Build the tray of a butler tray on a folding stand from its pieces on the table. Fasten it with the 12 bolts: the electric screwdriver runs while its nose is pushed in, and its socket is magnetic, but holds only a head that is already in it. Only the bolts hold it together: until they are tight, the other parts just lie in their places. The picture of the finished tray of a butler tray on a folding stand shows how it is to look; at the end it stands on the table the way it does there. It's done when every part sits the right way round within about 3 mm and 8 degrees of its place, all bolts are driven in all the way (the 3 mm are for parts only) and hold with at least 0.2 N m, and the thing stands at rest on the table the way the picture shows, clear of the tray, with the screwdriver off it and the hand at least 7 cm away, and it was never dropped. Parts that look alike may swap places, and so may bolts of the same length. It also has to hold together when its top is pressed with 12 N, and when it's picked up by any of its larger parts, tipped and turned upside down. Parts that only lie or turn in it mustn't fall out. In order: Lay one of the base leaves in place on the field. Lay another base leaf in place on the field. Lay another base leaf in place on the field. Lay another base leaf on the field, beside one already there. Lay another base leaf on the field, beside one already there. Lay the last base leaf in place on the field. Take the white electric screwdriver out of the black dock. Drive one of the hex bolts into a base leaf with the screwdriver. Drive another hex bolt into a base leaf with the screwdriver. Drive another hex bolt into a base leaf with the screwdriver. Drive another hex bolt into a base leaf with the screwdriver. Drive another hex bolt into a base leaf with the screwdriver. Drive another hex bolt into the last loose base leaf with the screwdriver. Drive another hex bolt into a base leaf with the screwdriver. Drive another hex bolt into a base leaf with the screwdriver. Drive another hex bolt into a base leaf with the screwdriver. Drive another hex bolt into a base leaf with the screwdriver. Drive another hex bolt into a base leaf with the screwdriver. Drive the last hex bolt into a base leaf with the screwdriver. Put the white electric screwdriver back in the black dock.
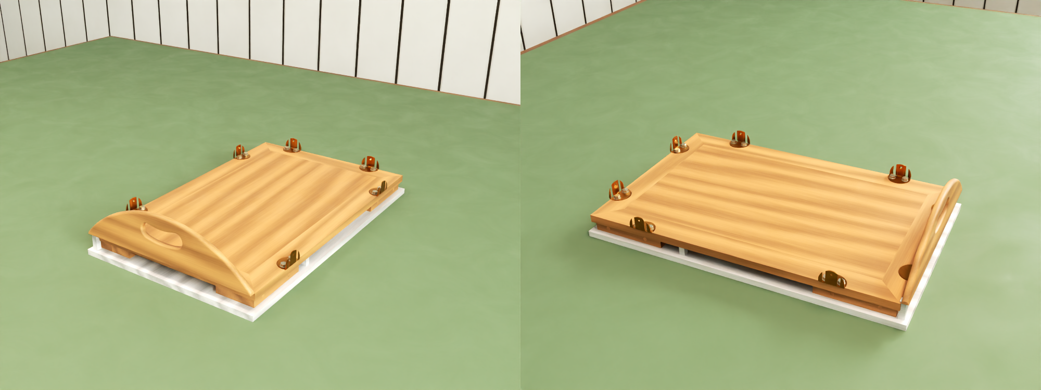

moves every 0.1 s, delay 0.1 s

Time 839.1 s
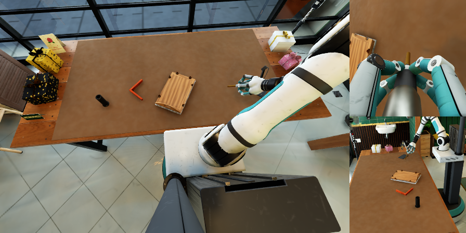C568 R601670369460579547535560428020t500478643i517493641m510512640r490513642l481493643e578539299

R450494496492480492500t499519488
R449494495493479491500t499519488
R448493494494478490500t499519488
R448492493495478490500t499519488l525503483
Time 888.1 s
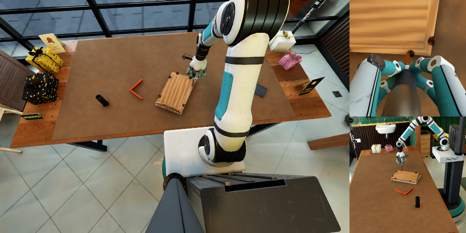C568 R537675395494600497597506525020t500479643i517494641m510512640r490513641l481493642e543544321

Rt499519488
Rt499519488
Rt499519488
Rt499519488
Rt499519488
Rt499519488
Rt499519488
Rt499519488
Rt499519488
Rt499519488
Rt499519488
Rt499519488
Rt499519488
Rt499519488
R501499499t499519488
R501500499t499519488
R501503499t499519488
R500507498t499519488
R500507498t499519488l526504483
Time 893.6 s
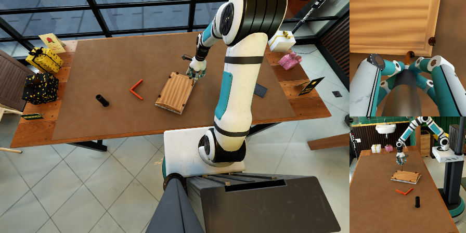C568 R536677395494600497597506525020t500478643i517493641m510512640r490513641l481494642e543545322

Rt499519488
Rt499519488i478508484r509482487
Rt499519488
Rt499519488m487484485
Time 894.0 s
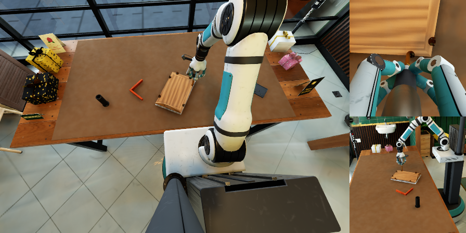C568 R536677395494600497597506525020t500478643i517493641m510512640r490513641l481494642e543545322

Rt499519488l526502483
Rt499519488
R498500500499500498500t499519488
R492499502496500492500t499519488
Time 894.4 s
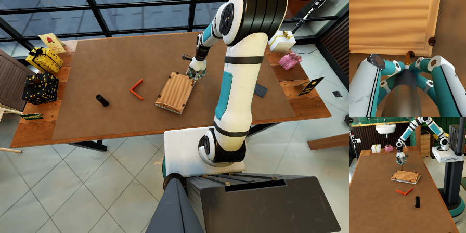C568 R536677395495600496597506525020t500478643i517493641m510512640r490513641l481494642e542545322

R487499505494500487500t499519488l526501483
R485499505494500485500t499519488
R486500505494500485500t499519488
R487501505494500485500t499519488
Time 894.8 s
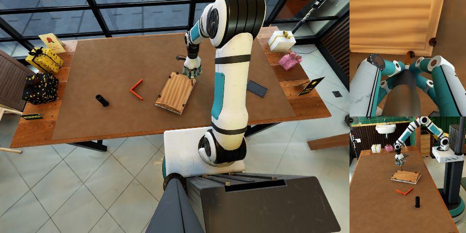C568 R531677397516598487596488526020t500478643i517494641m510512640r490513641l481493642e534550327

R487502505494500485500t499519488r509482487l526502483
R487503504494500485500t499519488
R489503503495500487500t499519488
R495501501497500493500t499519488
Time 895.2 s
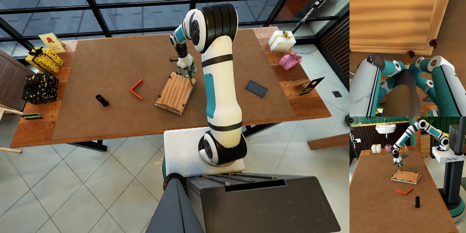C568 R526678399536591479591470528020t500478643i517494641m509512640r490513641l482493642e526559334

R500498500t499519488i477507484
R502496500t499519488
R500493500t499519488
R498489501t499519488
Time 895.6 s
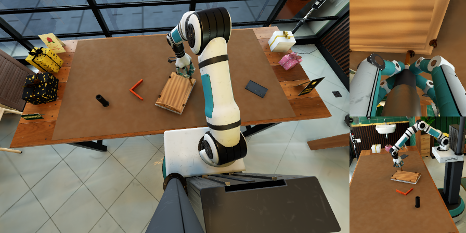C568 R525677399538590478591469528020t500478643i517494641m509512640r489513641l481493642e525560334

R496487501t499519488l526503483
Rt499519488
R500497500t499519488
Rt499519488
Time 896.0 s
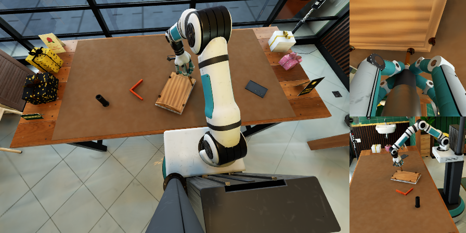C568 R524675400538590478591469528020t500478643i517494641m509512640r489513641l481493643e525559333

R501498499t499519488
Rt499519488
Rt499519488
Rt499519488
Rt499519488i477506484
Rt499519488
Rt499519488m488483485
Rt499519488l526504483
Rt499519488
Rt499519488
Rt499519488
Rt499519488
Rt499519488
Rt499519488r510483487
Rt499519488
Rt499519488
Rt499519488
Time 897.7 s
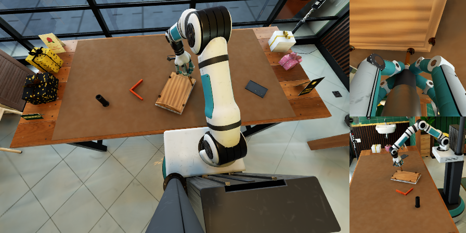C568 R524675400538590478591469528020t500478643i517493641m510512640r490513641l481493643e525559333

Rt499519488
Rt499519488
Rt499519488
Rt499519488
Rt499519488
Rt499519488
Rt499519488
Rt499519488
Rt499519488
Rt499519488
Rt499519488
Rt499519488
Rt499519488
Rt499519488
Rt499519488
Rt499519488
Rt499519488
Rt499519488
Rt499519488
Rt499519488
Rt499519488i477505483
Rt499519488
Rt499519488
Rt499519488
Rt499519488
Rt499519488r510483488l526505483
Rt499519488
Rt499519488
Rt499519488
Rt499519488r510483487
Rt499519488
Rt499519488
Rt499519488l526504482
Rt499519488
Rt499519488
Rt499519488
Rt499519488
R506494499500499501500t499519488
R514488499499497502500t499519488
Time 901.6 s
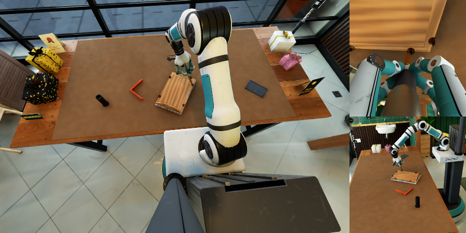C568 R525674400538590478591469528020t500478643i517493641m510512640r490513641l481493643e525559333

R528486500497493505500t499519488
R541489501494489509500t499519488
R551493501492486511500t499519488
R555495501492485511500t499519488
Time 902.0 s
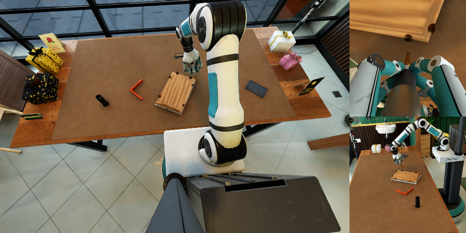C568 R541670400530592476588483544020t500478643i517493641m510512640r490513641l481493643e535555332

R555495501494484510500t499519488
R554494501495484511500t499519488
R553494500496484511500t499519488
R553494499497483510500t499519488
